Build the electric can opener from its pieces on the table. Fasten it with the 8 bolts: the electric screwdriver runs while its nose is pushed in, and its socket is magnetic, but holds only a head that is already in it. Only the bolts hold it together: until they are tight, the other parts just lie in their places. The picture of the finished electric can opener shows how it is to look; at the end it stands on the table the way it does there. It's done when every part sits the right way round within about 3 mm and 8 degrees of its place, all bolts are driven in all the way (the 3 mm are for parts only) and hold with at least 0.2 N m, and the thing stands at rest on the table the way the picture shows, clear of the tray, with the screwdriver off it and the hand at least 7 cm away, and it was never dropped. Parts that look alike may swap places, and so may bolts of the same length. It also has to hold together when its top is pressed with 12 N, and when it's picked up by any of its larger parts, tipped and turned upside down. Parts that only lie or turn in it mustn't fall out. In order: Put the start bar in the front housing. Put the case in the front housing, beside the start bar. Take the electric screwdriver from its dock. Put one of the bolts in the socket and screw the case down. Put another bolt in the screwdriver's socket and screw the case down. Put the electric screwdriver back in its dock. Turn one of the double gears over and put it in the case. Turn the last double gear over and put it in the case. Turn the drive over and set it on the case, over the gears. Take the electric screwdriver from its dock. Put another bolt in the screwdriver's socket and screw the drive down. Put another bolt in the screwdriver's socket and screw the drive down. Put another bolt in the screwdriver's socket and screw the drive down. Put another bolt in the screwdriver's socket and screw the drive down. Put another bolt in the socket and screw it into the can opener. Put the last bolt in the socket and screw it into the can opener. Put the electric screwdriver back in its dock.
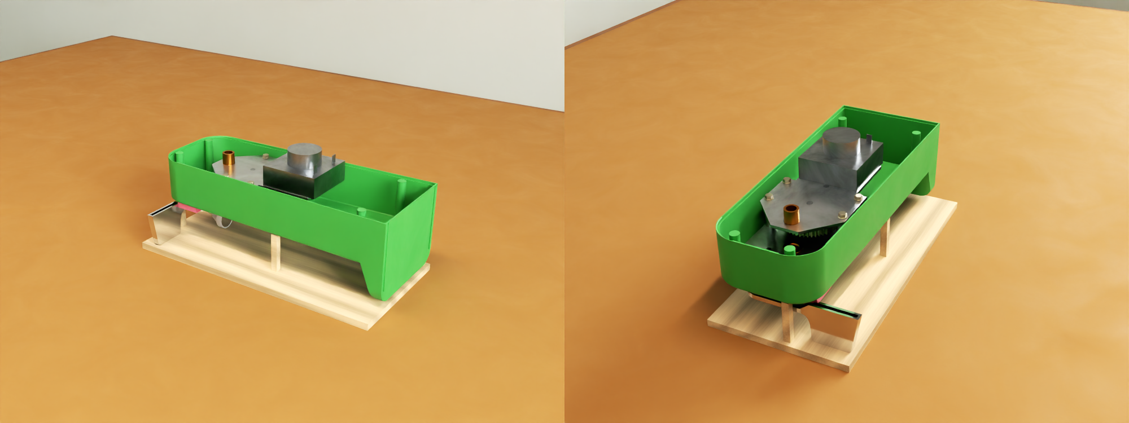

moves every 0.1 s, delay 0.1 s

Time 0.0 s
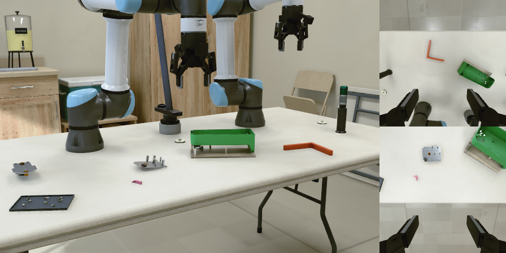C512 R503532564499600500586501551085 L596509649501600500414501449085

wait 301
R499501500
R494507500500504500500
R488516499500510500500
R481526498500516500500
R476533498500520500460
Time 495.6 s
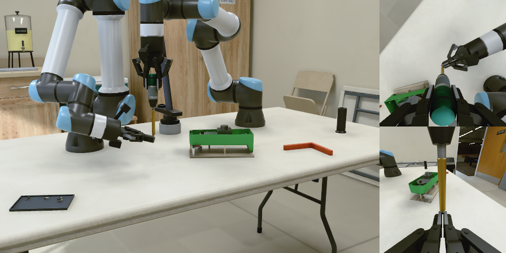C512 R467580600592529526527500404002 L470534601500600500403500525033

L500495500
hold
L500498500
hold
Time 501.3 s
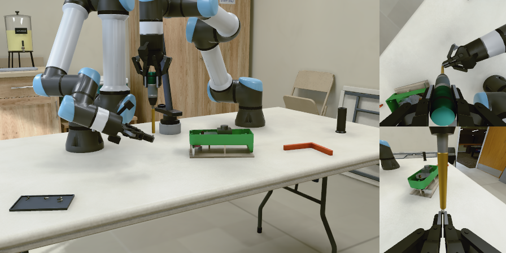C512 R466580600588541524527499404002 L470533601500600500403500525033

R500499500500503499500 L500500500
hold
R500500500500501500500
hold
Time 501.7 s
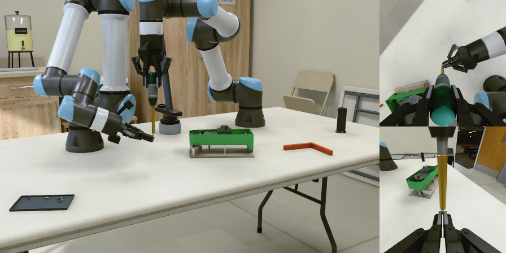C512 R466580600589540522524499403002 L470534601500600500403500525033

hold
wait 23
L500500500
L500502500
L500503500
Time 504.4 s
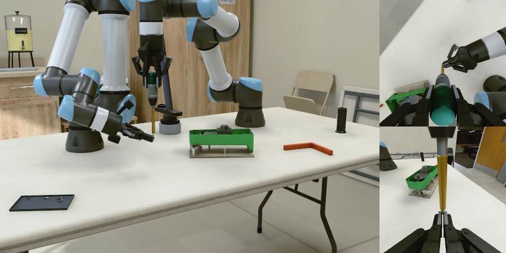C512 R466580600589541522524499403002 L470534601500600500403500525033

L500502500
L500502500
L500504500
L500506500
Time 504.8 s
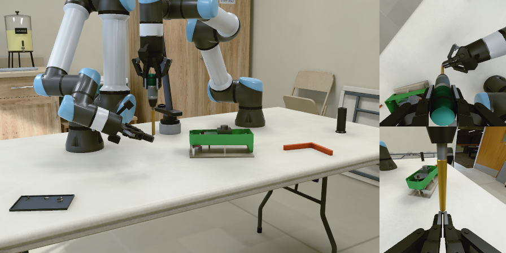C512 R466580600589541522524499403002 L470535601500600500403500525033

L500507500
L500505500
L501500500
L500499500
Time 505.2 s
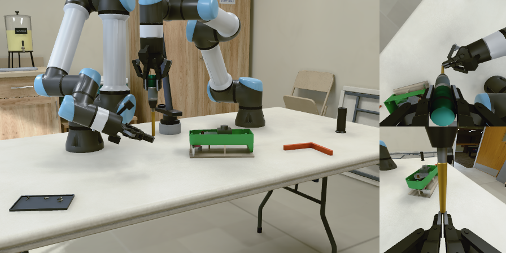C512 R466580600589541521524499403002 L470536601500600500403500525033

R500499500
hold
hold
hold
hold
hold
L500500500
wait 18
R500500500501500500514
R500500500501500500504
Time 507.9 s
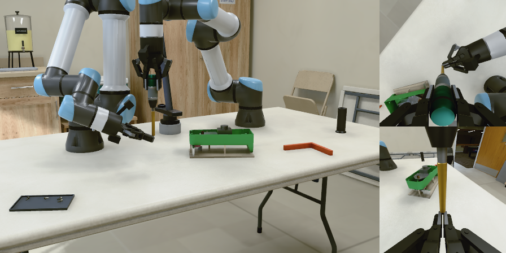C512 R466580600589541522524499403002 L470536601500600500403500525033

hold
hold
hold
L500498500
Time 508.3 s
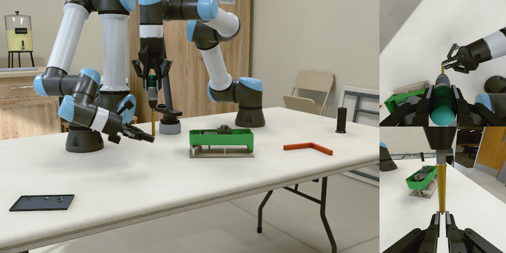C512 R466580600589541522524500403010 L470536601500600500403500525033

L500497500
L500496500
L500496500
L500494500
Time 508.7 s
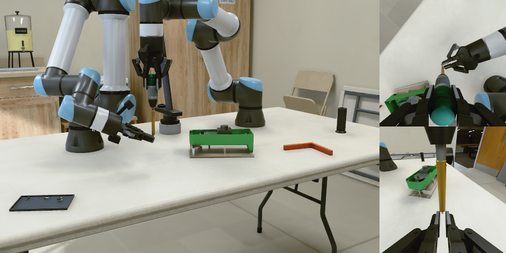C512 R466580600589541522524500403010 L470535601500600500403500525033

L499492500
L499491500
L500493500
L500495500
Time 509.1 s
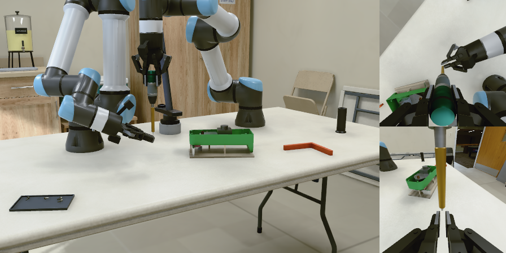C512 R466580600589541522524500403010 L470532601500600500403500525033

hold
hold
hold
hold
hold
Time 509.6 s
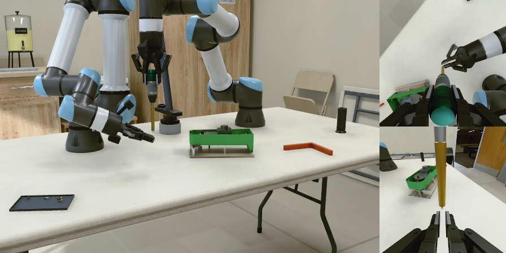C512 R466580600589541522524500403010 L470531601500600500403500525033

hold
hold
hold
hold
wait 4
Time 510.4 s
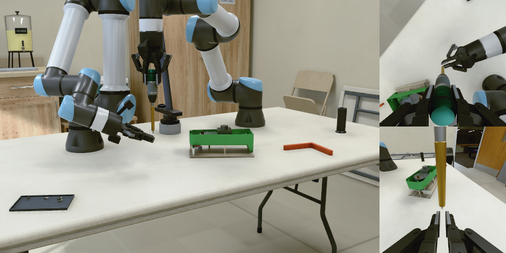C512 R466580600589541522524500403010 L470531601500600500403500525033

hold
hold
hold
hold
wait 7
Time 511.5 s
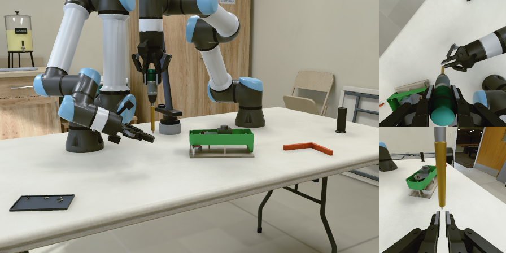C512 R466580600589541522524500403010 L470531601500600500403500525033

hold
hold
R499500500 L501499501
R492496497499500500500 L510499505
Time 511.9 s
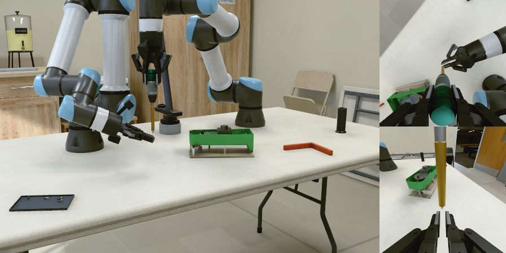C512 R466580600589541522524500403010 L470531601500600500403500525033

R482493493498499501500 L520499510
R472496484494495503500 L532499518
R466502475490491506500 L541499524
R464506469487487509500 L545499528
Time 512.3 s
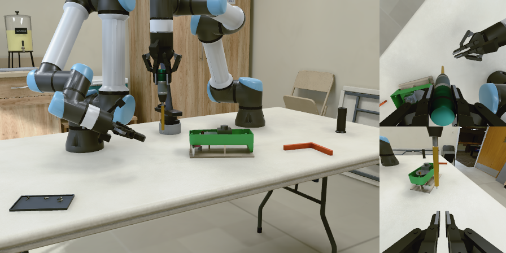C512 R455579593585546523530492405010 L483532608500600500403500525033

R464508465485486511500 L546500529
R464510463484485511500 L547500529
R463511463484485512497 L548499528
R463511463484486513500 L548499528
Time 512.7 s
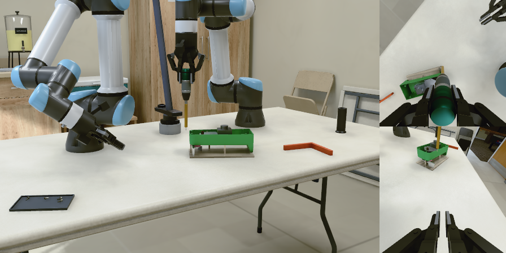C512 R439582577571565528552478417009 L503532621500600500403500525033

R464510463485486513500 L548500528
R465510463486486513500 L545502526
R465509463486486514500 L540504522
R464509462486486514500 L526510514
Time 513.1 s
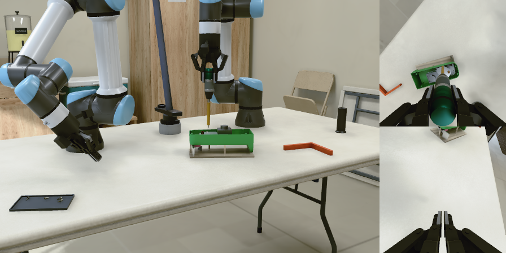C512 R423586561552582525572474436004 L523534633500600500403500525033

R463508462486487514500 L511515506
R462508461487487515500 L503512502
R462508461488487516500 L500504500
R462509462488488516500
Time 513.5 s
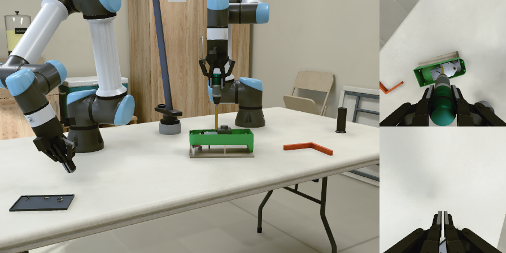C512 R407590544530594517588480456004 L526538634500600500403500525033

R461509462488489516500
R463509463489489515500
R468509467491490515500
R476506474493493512500
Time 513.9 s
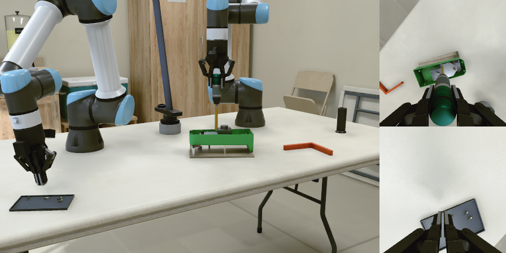C512 R392593529508600505596494473004 L526539634500600500403500525033

R483504482495495509500
R490502490
R497501497498499502500
hold
